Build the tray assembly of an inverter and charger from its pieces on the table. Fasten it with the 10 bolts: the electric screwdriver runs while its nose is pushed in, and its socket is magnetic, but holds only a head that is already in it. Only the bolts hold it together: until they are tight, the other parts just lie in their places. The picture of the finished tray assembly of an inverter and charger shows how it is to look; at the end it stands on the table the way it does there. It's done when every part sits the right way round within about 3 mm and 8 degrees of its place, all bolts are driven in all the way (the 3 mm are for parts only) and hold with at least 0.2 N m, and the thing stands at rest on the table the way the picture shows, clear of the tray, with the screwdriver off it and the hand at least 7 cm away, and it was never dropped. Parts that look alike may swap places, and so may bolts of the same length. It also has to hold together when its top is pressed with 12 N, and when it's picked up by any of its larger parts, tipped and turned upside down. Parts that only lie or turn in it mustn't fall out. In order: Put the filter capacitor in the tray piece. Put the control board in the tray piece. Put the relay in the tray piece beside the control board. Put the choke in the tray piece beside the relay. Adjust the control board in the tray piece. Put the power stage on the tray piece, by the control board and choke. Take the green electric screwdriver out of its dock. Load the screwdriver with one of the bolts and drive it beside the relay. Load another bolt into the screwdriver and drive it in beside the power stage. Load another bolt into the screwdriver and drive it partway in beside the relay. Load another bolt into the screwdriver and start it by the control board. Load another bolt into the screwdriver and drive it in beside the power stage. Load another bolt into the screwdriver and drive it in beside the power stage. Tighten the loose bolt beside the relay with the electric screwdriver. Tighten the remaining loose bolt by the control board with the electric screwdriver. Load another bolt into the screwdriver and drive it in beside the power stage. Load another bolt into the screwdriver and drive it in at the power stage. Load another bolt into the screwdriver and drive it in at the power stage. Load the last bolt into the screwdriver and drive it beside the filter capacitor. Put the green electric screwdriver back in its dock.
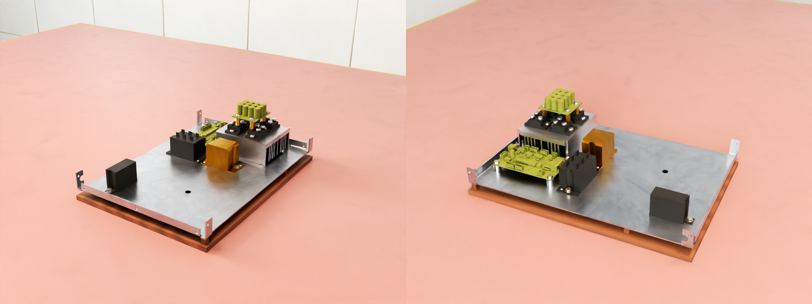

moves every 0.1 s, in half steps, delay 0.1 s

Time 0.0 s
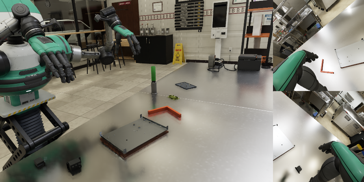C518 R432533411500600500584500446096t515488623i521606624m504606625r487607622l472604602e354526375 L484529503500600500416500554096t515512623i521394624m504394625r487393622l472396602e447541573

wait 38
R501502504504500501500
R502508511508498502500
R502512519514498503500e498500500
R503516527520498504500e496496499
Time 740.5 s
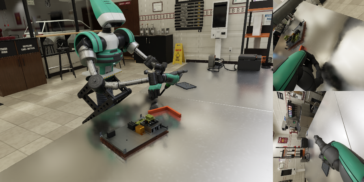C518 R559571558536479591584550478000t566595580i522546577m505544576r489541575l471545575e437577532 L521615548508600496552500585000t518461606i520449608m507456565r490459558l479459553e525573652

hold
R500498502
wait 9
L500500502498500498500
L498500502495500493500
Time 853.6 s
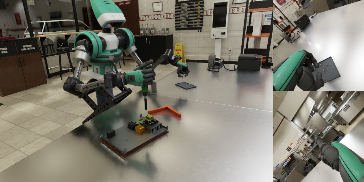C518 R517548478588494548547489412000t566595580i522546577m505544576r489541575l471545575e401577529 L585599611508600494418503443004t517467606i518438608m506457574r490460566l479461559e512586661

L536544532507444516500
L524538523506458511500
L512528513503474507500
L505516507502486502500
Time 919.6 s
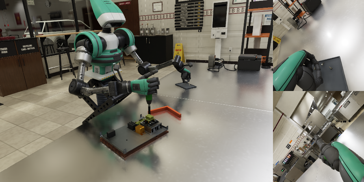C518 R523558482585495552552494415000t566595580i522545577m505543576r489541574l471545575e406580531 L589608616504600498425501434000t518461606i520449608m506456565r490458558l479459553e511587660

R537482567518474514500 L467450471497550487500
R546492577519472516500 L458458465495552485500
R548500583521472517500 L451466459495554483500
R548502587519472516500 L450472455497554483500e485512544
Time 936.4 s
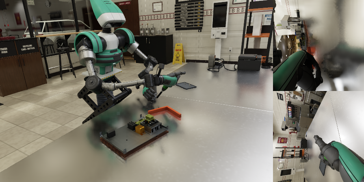C518 R553569545537480591584550477000t566595580i522545577m505543576r489541574l471545575e433577530 L522614548564566461553500585000t518460606i519448607m507457569r490459561l479460555e526576668

R480460457489512494500 L515440526509502508500t500505501i499493501r500500502l500502503
R466458438486518491500 L527432538510504510500m500500502r500500502l500501503
R454462425484522491500 L541434551514506513500t500503500m500500502r500500502
R448466416484522489500e437486479 L555442562515506515500t500501500i500501500r500500502
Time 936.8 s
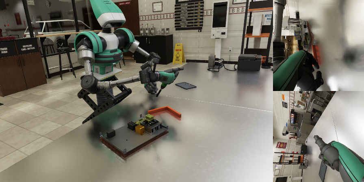C518 R546560531548487587583540460000t566595580i522545577m505543576r489541574l471545575e425575526 L529600558557574464556497583000t517465606i518441608m507457574r490459564l479462559e534566674

R444472413484522489500 L564454568517506516500t500501500i500499500r500500502l500499501
R442478413482522488500 L571466572517506516500
R440480412482522488500 L573474574517506516500
R441482410484522489500 L572478576515506515500t500501500
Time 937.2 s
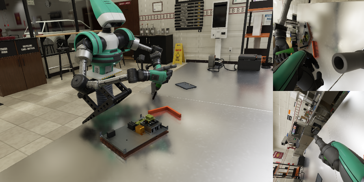C518 R536557514559491580578529445000t566595580i522545577m505543576r489541574l471545575e413573524 L540594571548583470560494580001t517465606i518440608m507457575r490459566l479461560e539553687

R441486408484522489500 L570480575515506515500
R443490409484522489500 L570486575515506517500
R443492411484522489500e471500504 L572490576515506517500
R442492413484522489500 L574494578515508515500
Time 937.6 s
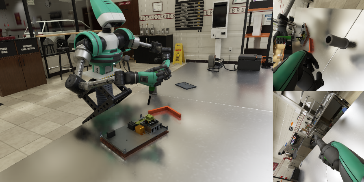C518 R525555494571494570570515430000t566595580i522545577m505543576r489541574l471545575e405573524 L554592587537590477564494577002t517466606i518440608m507457575r490459566l479461560e539547697

R442494413482524488500 L572498578515508515500
R442496415480524488500 L572504578515506517500
R446500422480524488500 L572508578515506517500e500486508
R451500431482524488500 L574512578513508517500
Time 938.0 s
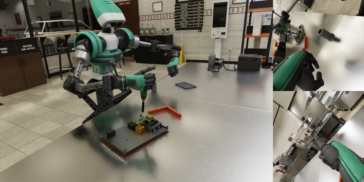C518 R514554476582496558558499418000t566595580i522545577m505543576r489541574l471545575e403575527 L568592604525596484569494572002t517466606i518440608m507457575r490459566l479461560e538544701

R461502449486522489500 L574516578513508515500i500499500
R474502468489516492500 L570526577515508517500
R487502485493508496500 L567532573515508517500
L564542566515508517500
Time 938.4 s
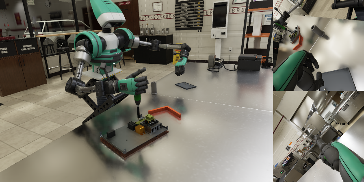C518 R508555467588495548547488413000t566595580i522545577m505543576r489541574l471545575e403579530 L583598622510599492574498567003t517466606i518439608m507457575r490459566l479461560e540544697

R500498500500500500500 L556548556513508515500
L546550546512506513500
L531544531508504510500
L517534516507504506500
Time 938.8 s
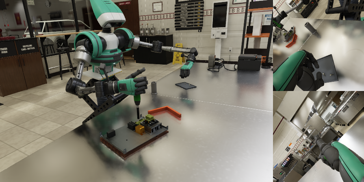C518 R508555467588495548547489413000t566595580i522545577m505543576r489541574l471545575e404579530 L591608631500600498577501564003t517466607i518439608m507457575r490459566l479461560e542547685

L507520507
L504508503
L500502502502500500500
hold
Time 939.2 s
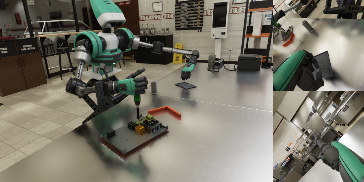C518 R508555467588494548547489413000t566595580i522545577m505543576r489541574l471545575e404579530 L592609631500600500578501563003t517466607i518439608m507457575r490459566l479461560e542547681

hold
hold
hold
hold
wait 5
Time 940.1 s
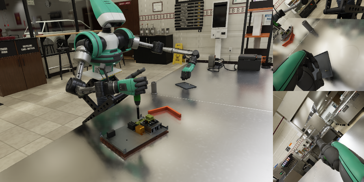C518 R508555467588494548547489413000t566595580i522545577m505543576r489541574l471545575e404579530 L592609631499600500578500563003t517466607i518439608m507457575r490459566l479461560e542547681

hold
hold
hold
hold
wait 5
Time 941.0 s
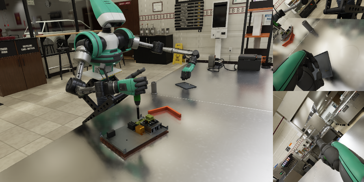C518 R508555467588494548547489413000t566595580i522545577m505543576r489541574l471545575e404579530 L592609631499600500578500563003t517466607i518439608m507457575r490459566l479461560e542547681

hold
hold
hold
hold
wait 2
